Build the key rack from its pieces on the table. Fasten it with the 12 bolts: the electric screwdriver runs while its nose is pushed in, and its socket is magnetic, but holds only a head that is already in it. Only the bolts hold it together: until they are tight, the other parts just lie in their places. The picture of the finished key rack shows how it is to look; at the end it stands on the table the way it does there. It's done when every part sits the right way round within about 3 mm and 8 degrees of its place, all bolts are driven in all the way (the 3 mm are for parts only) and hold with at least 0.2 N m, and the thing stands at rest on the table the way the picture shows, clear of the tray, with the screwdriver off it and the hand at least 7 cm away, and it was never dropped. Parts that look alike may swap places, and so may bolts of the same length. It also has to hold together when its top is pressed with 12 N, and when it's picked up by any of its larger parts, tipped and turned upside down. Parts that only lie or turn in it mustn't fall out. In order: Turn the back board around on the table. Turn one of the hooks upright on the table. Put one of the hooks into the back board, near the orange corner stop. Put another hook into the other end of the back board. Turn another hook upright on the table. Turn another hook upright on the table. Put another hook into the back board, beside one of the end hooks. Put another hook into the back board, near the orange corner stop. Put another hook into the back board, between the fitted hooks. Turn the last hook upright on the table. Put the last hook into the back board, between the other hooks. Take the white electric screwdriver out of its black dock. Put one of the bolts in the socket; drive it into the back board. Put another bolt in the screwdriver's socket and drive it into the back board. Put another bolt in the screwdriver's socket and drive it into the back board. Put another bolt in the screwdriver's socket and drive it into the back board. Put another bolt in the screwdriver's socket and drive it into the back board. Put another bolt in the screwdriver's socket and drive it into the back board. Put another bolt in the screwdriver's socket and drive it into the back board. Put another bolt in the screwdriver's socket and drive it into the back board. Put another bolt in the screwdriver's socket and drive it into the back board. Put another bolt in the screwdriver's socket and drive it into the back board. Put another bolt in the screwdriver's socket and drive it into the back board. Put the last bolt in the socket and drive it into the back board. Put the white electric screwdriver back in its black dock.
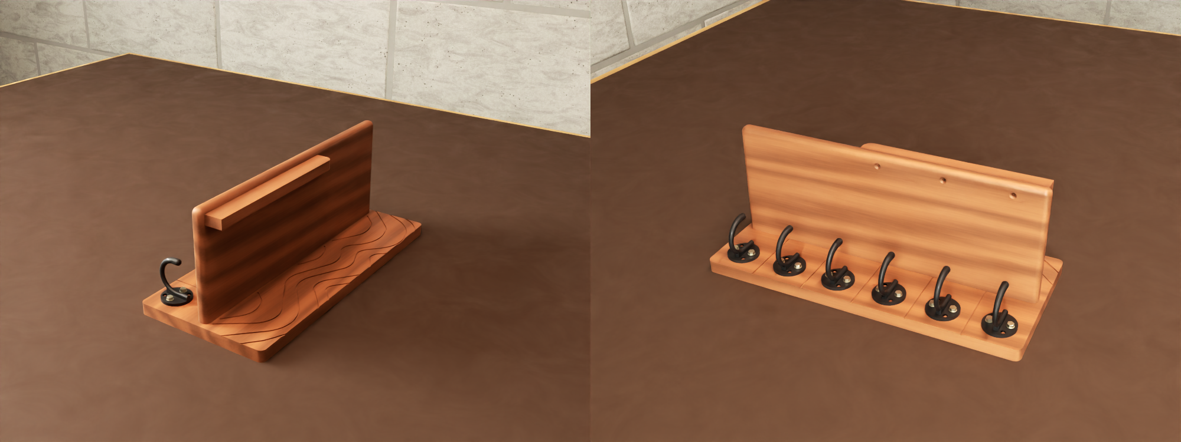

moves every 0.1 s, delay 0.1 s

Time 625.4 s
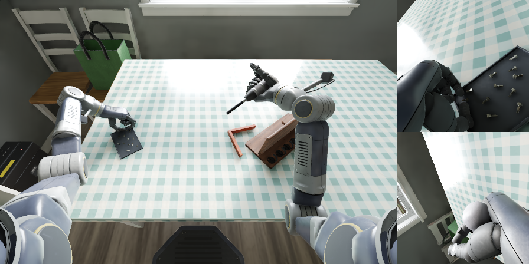C553 R547580376441473576516589543002t515521627i520532615m506543577r490538575l478536574e573625271 L420649367514598487408509463003t517467606i518440608m506457574r490460566l479461560e413602296 E500553

Lt500499500
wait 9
Lt500500501
hold
hold
Lt499499500
L501502499499500502500
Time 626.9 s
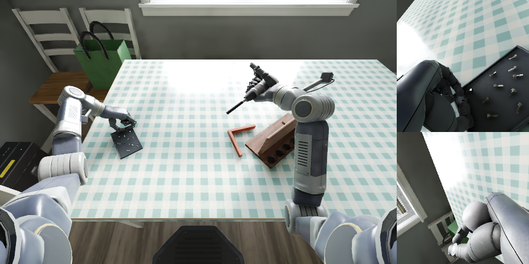C553 R547580376441473576516589543002t515521627i520532615m506543577r490538575l478536574e573625271 L420649367514598487407508463003t518466607i518440608m506457574r490460566l479461560e413602296 E500553

L501502499498501505500
L501502499
L500503498499500501500
Lt500501500
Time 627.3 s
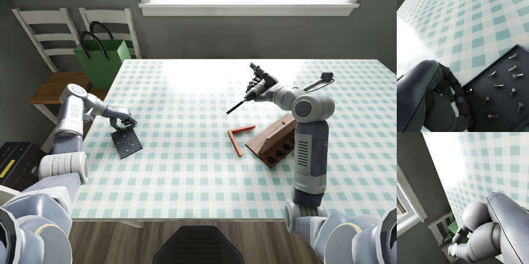C553 R547580376441473576516589543002t515521627i520532615m506543577r490538575l478536574e573625271 L420649367509599486407503464002t517465607i518441607m506457574r490460566l479461560e413601296 E500553

hold
Lt500497500i500503501
Lt500495500
Li500504501
L500503498i500504501
Li500504501
